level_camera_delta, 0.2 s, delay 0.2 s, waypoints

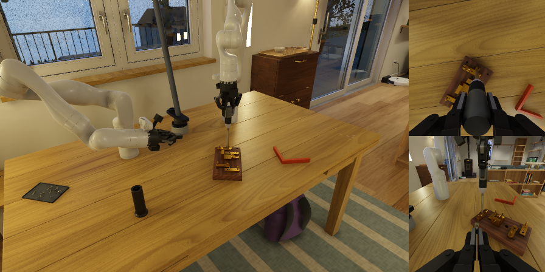R -131 510 944, 79 27 55, 57 0 -82, 2. L 95 457 1072, 0 100 -1, 90 0 43, 31. Camera 687, -1 48 88, 100 3 0

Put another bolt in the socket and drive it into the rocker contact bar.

R500500500500500500498 L502500498500500501469
